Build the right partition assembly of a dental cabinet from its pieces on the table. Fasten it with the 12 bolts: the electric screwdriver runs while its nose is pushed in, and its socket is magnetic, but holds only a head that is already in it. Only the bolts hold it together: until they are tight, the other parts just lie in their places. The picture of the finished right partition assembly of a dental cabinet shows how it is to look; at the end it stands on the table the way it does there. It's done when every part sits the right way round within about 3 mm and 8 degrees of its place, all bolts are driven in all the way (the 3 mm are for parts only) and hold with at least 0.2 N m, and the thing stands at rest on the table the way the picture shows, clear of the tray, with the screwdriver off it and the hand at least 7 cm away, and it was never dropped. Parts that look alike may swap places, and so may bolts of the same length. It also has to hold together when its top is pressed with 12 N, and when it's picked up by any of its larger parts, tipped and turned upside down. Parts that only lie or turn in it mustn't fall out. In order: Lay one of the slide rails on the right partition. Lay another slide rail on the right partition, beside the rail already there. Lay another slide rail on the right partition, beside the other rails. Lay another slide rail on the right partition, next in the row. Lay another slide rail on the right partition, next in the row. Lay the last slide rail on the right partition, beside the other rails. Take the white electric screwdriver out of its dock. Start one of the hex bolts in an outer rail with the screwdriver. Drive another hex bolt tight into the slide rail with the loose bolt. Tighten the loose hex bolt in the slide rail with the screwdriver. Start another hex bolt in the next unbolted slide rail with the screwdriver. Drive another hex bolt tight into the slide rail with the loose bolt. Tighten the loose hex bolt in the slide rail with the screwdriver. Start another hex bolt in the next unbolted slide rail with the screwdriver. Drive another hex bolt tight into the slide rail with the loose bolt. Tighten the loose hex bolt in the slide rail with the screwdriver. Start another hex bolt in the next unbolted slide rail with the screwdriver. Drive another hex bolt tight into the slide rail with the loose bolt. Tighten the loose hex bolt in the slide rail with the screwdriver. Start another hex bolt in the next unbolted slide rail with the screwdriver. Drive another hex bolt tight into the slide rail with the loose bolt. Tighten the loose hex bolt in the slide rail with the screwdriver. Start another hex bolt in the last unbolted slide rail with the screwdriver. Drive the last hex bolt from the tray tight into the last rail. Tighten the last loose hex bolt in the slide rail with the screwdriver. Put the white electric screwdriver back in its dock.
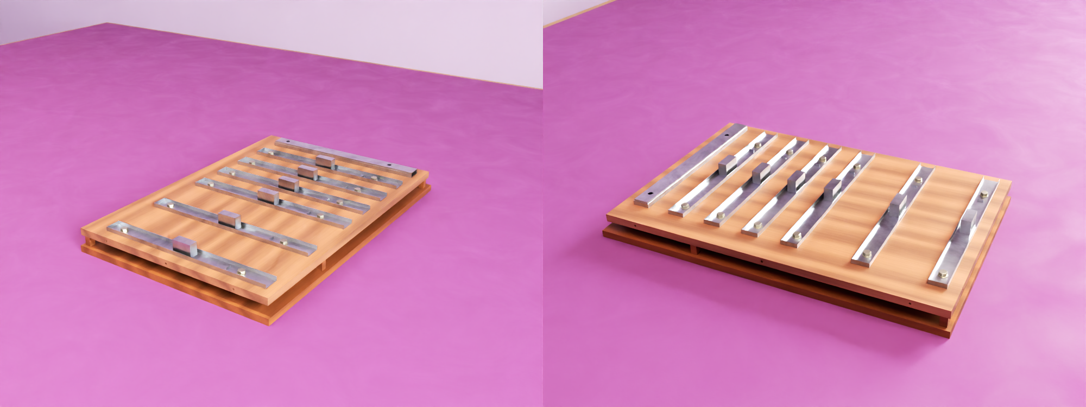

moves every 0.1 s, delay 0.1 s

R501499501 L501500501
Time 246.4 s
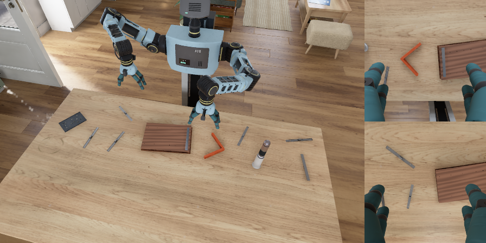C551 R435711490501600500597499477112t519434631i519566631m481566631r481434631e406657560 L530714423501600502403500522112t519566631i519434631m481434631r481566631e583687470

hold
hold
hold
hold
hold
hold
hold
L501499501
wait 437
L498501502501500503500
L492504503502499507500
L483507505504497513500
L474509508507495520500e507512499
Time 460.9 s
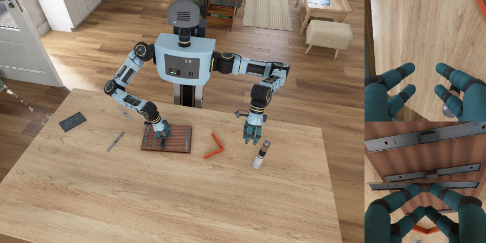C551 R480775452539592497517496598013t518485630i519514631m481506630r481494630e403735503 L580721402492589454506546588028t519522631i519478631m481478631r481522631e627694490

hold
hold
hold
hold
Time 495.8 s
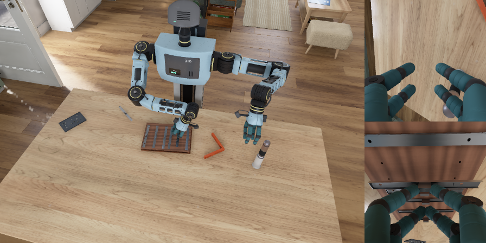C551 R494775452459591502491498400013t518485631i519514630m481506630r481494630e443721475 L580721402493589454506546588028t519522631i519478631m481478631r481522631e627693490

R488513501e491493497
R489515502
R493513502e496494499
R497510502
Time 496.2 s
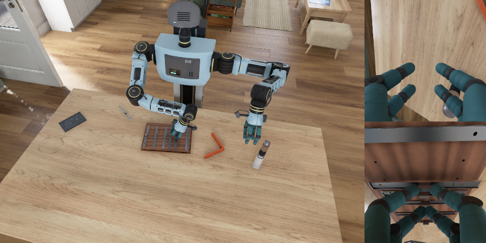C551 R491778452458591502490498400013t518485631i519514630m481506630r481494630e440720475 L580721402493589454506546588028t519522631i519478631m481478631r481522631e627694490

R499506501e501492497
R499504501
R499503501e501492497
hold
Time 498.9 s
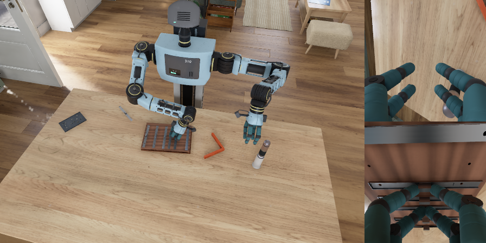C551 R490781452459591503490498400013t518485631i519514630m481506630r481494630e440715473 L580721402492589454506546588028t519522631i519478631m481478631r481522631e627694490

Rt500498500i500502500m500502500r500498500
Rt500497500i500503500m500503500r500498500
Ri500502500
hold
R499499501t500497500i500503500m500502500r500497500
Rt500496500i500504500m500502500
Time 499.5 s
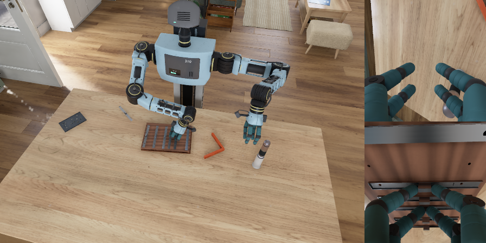C551 R490781452459591503490499400018t518482630i519516630m481509631r481492631e440715473 L580721402493589454506546588028t519522631i519478631m481478631r481522631e627694490

Rt500497500m500503500r500497500
Rt500501500i500501500m500507500r500493500
Rt500501500m500509500r500491500
R500499502i500500501r500492500
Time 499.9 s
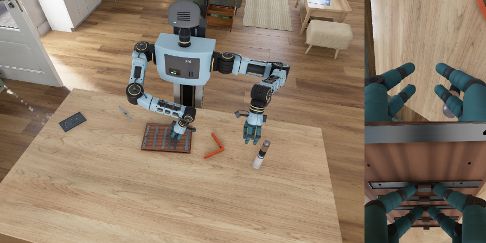C551 R490781452459591503490499400024t518479630i519520630m481512631r481488631e440715473 L580721402493589454506546588028t519522631i519478631m481478631r481522631e627694490

R500498502t500497501i500503501m500507501r500492501
R499498501
Rm500503500r500497500
Rm500502500
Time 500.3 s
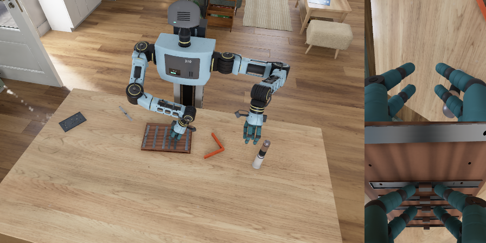C551 R490781452459591503490499400027t518478631i519521631m481521631r481479631e440715473 L580721402493589454506546588028t519522631i519478631m481478631r481522631e627694490

hold
hold
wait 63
R500497501e501495499
R499492502
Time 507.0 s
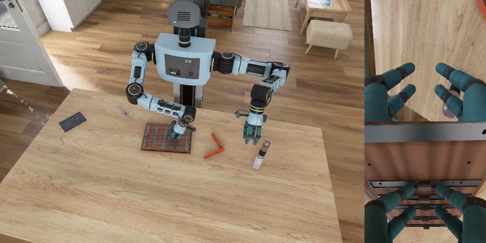C551 R490781452459591503490499400029t518477631i519522631m481522631r481478631e440715473 L580721402493589454506546588028t519522631i519478631m481478631r481522631e627694490

R499488502e500487497
R499486501
R499486500500501500500e500484496
R498486499
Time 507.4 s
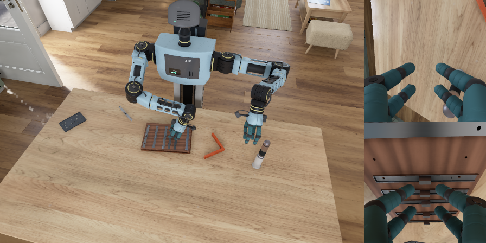C551 R490777452459591503490498400029t518477631i519522631m481522631r481478631e440712473 L580721402492589454506546588028t519522631i519478631m481478631r481522631e627693490

R494488494500506500500e499483497
R486491487500513500500
R476495480500522500500e490490500
R465498476500530500500
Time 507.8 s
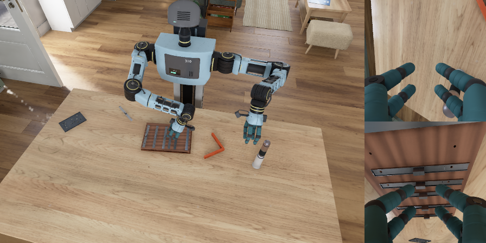C551 R488774449459591506481498402029t518477631i519522631m481522631r481478631e439707472 L580721402492589454506546588028t519522631i519478631m481478631r481522631e627693490

R456499478500536500500i500501500r500499500
R449500484500539500500
R443501493499540500500
R439500501499540500500e452501516
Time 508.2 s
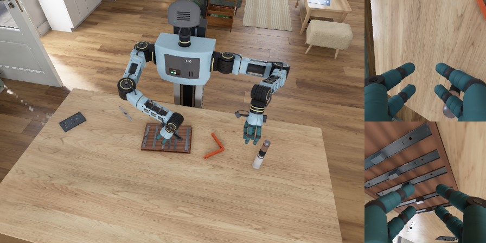C551 R473774442465591522444499417029t518477631i519523631m481522631r481477631e431706473 L580721402492589454506546588028t519522631i519478631m481478631r481522631e627693490

R438501510500540500500
R438501517500539500500
R439501524500538500500
R441502531501537501500
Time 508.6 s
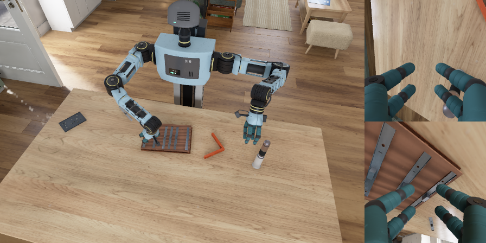C551 R452774445479591535413498451030t518477631i519523631m481522631r481477631e414707480 L580721402492589454506546588028t519522631i519478631m481478631r481522631e627694490

R443502536501536501500e448497545
R445502540501536500500
R448502544501535500500
R452501547501534500500
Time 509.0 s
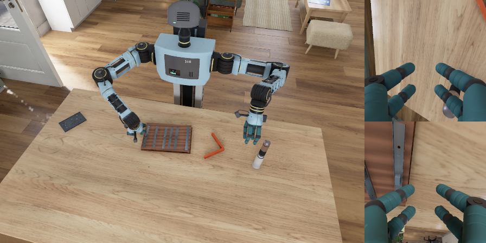C551 R433775457495591540400498491030t518477631i519523631m481522631r481477631e395706495 L580721402492589454506546588028t519522631i519478631m481478631r481522631e627694490

R456502551501534500500
R459502553501534500500
R462503556501533500500
R466502558501533500500
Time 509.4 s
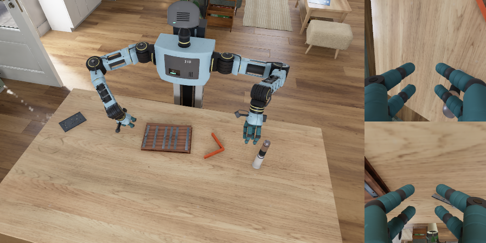C551 R418776473511591539405498530030t518477631i519523631m481522631r481477631e382705517 L579721402492589454506546588028t519522631i519478631m481478631r481522631e627694490

R471502560501533500500
R477502561501533500500
R482502557501529500500
R488501549501524500500
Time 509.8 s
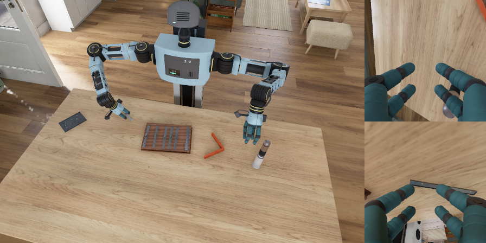C551 R409777493525591532423498564030t518477631i519523631m481522631r481477631e378700543 L579721402492589454506546588028t519522631i519478631m481478631r481522631e627694490

R493500534500517500500
R497500519500510500500
hold
R500500503
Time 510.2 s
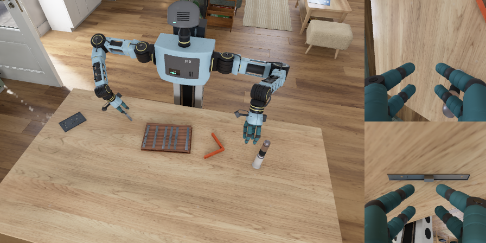C551 R407777504530591527436498577030t518477631i519523631m481522631r481477631e381696559 L579721402493589454506546588028t519522631i519478631m481478631r481522631e627694489

hold
hold
hold
hold
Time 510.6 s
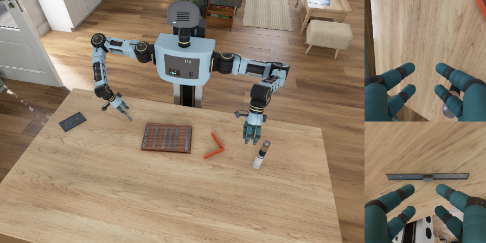C551 R407777505531591527437498577030t518477631i519523631m481522631r481477631e381695560 L579721402493589454506546588028t519522631i519478631m481478631r481522631e627694489

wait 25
R501503503
R505510508
R507516512
R508519512
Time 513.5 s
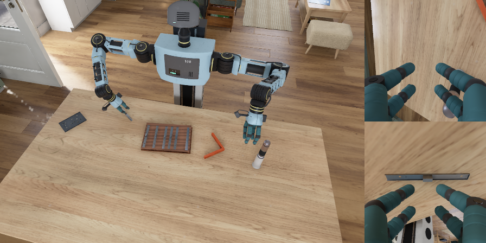C551 R407778505531591527437498577030t518477631i519523631m481522631r481477631e381695560 L579721402493589454506546588028t519522631i519478631m481478631r481522631e627694489

R506519510
R504516506
R502513503500500500500
R501509501
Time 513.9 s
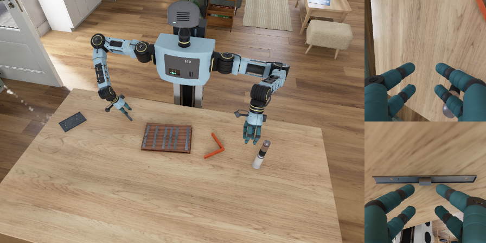C551 R409784509531591527437498577030t518477631i519523631m481522631r481477631e381696560 L579721402493589454506546588028t519522631i519478631m481478631r481522631e627694489

R500506501
hold
hold
hold
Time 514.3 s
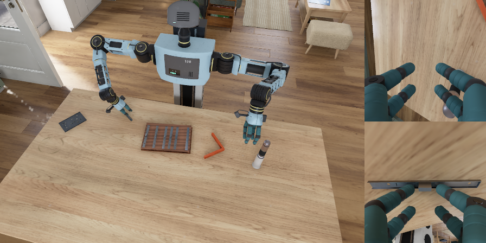C551 R409787509531591527437498577030t518477631i519523631m481522631r481477631e381696559 L579721402493589454506546588028t519522631i519478631m481478631r481522631e627694489

hold
hold
hold
Rt500499499
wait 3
Rt500500501
Rt500501501i500497500m500498500r500502500
Rt500504501i500495500m500495500r500505500
Rt500505500i500495500
Rt500506500i500495500m500495500r500505500
Rt500506500i500495500m500495500r500505500
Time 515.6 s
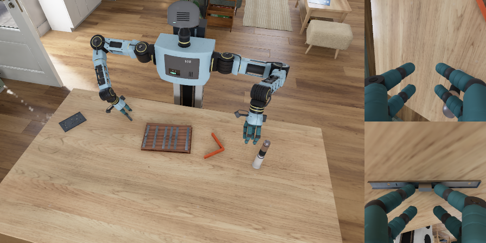C551 R409787509531591527437498577024t518479631i519520631m481519631r481480631e381696559 L579721402493589454506546588028t519522631i519478631m481478631r481522631e627694489

Rt500506500i500495500m500495500r500505500
Rt500506500i500495500m500495500r500505500
Rt500501500i500499500m500495500r500505500
Rm500495500r500505500
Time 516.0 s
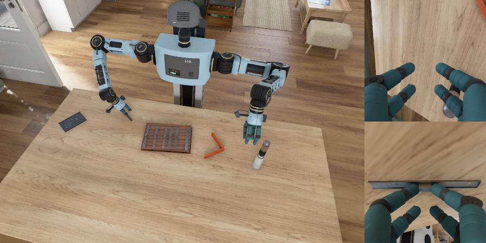C551 R409787508531591527437498577015t518485632i519516632m481514631r481486631e381696559 L579721402493589454506546588028t519522631i519478631m481478631r481522631e627694489

Rt500500499m500495500r500505500
Rm500495500r500505500
Rm500495500r500505500
Rm500496500r500505500
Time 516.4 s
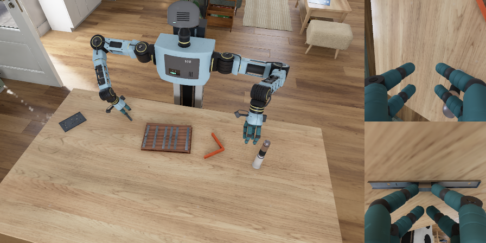C551 R409787509531591527437498577016t518484631i519516632m481508631r481491631e381696559 L579721402493589454506546588028t519522631i519478631m481478631r481522631e627694489

Rt500504499i500494498m500496498r500504498
Rt500508497i500489496m500491495r500508495
Ri500488496
Rr500508496
Rt500507498m500492496
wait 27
R500496500
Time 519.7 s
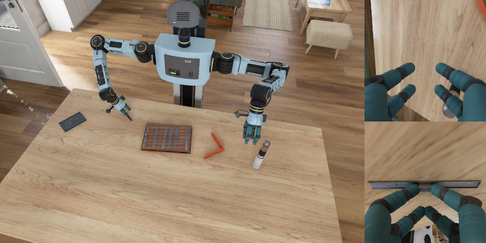C551 R409787509531591527437498577013t518485631i519515631m481505630r481493630e381696559 L579721402493589454506546588028t519522631i519478631m481478631r481522631e627694489

R500491500
R501487500
R501485501
R501484500500499500500
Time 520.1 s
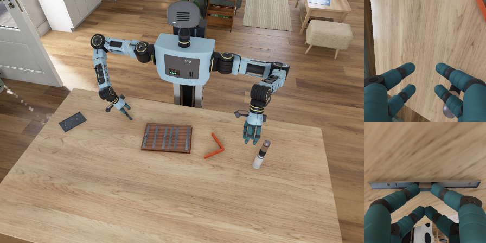C551 R409784508531591527437498577013t518485631i519515631m481505630r481493630e381696559 L579721402493589454506546588028t519522631i519478631m481478631r481522631e627694489

R501484498499497499500
R502483492496491498500
R503481484493483496500
R505479477490474494500
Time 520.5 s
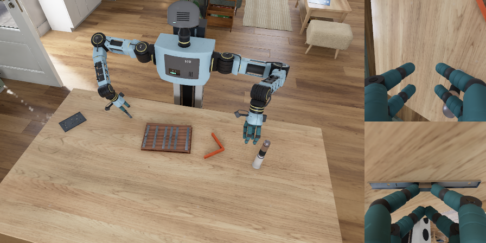C551 R410778507530592527432501574013t518485631i519515631m481505630r481493630e382695561 L579721402493589454506546588028t519522631i519478631m481478631r481522631e627694489

R507478471488468492500
R509478468486464491500
R511479468486463491500
R513480468485463492500
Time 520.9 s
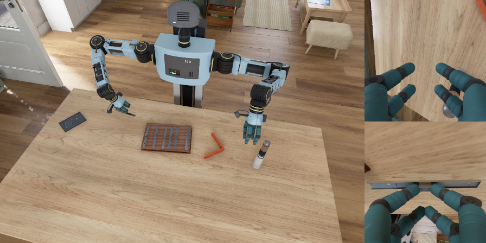C551 R412771497529592525411516543013t518485631i519515631m481505630r481493630e380696556 L579721402493589454506546588028t519522631i519478631m481478631r481522631e627694489

R515481468485463492500
R516482469485463492500
R517483469486462492500e497502470
R518484470486462492500
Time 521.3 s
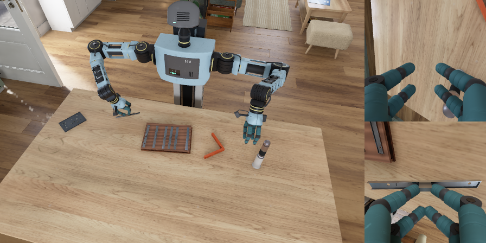C551 R417765485527594521404528499013t518485631i519515631m481505630r481493630e379698547 L579721402493589454506546588028t519522631i519478631m481478631r481522631e627694489

R520485471486462492500
R521486472485463492500e500500470
R523487472485462492500
R523488473485462493500
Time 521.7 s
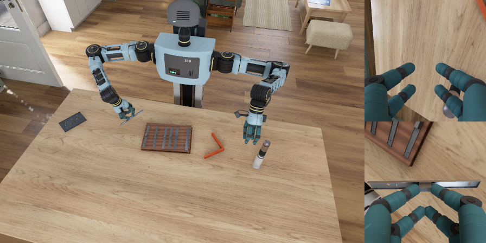C551 R425760475527594518418533454013t518485631i519515631m481505630r481493630e378699537 L579721402493589454506546588028t519522631i519478631m481478631r481522631e627693490

R524489473485462493500
R525490474485462493500
R525491474485463494500
R526492475485463494500e508500469
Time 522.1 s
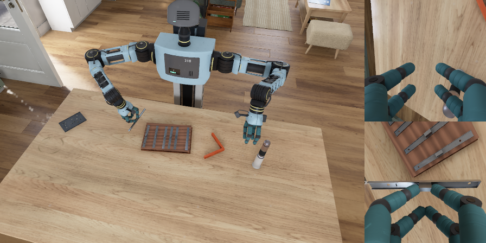C551 R433756466527595515449527418013t518485631i519515631m481505630r481493630e379699526 L579721402493589454506546588028t519522631i519478631m481478631r481522631e627693490

R527493476485462494500 Le499503498
R528494478485462494500e509500471
R528495480485462494500
R528495481485462495500
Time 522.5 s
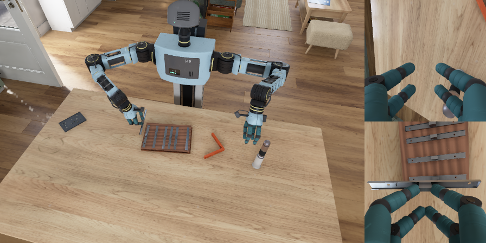C551 R443754458528595511491514401013t518485631i519515631m481505630r481493630e382700516 L579721402493589454506546588028t519522631i519478631m481478631r481522631e627694490

R529497482485462495500
R529498483485462495500
R530499484485462495500
R530500485485462495500
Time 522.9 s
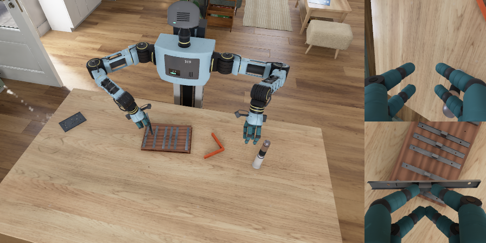C551 R452753452530595508535497406013t518485631i519515631m481505630r481493630e386701507 L579721402493589454506546588028t519522631i519478631m481478631r481522631e627694490

R529501486485462495500e515503478
R529502488485462496500
R529502489485462496500
R529504491484462496500
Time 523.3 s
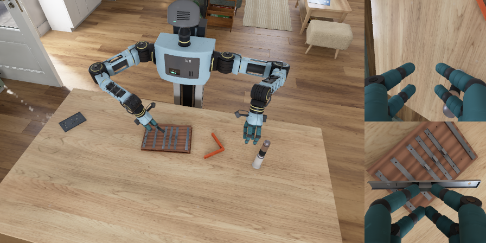C551 R462754447531595506571481432013t518485631i519515631m481505630r481493630e391702500 L579721402493589454506546588028t519522631i519478631m481478631r481522631e627693490

R529505492484462496500i500488495
R529506494484462496500
R529506496484462497500
R529507497484462497500e514505485
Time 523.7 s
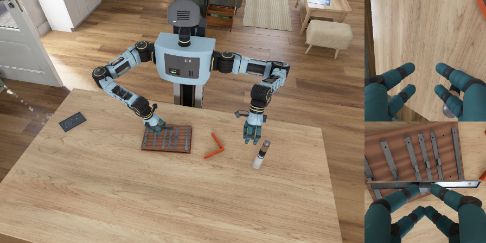C551 R472756445533594504591469474013t518485631i519514631m481505630r481493630e396705494 L580721402493589454506546588028t519522631i519478631m481478631r481522631e627693490

R528508498484462497500i500489496
R527509500484462497500
R526510502484462497500
R525512504484463497500
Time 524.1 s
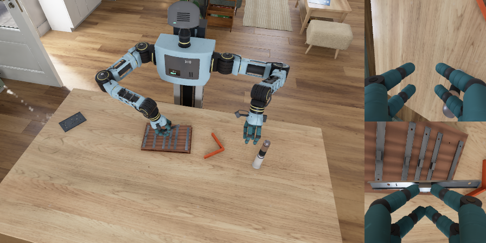C551 R481759444535594502591465521013t518485631i519514631m481505630r481493630e401707489 L580721402492589454506546588028t519522631i519478631m481478631r481522631e627694490

R524513506484463497500
R523513507484463498500e511506494
R523514509483462498500
R522515511483462498500
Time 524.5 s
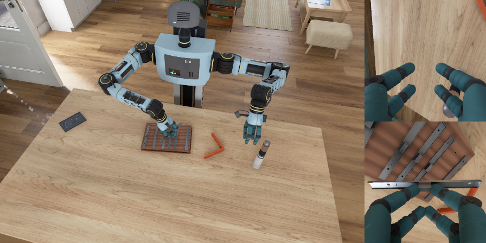C551 R489763445537593501572471563013t518485631i519514631m481505630r481493630e405710486 L580721402493589454506546588028t519522631i519478631m481478631r481522631e627694490

R521517514483462498500
R520517515483463498500
R519517516483464498500
R516515516485468498500
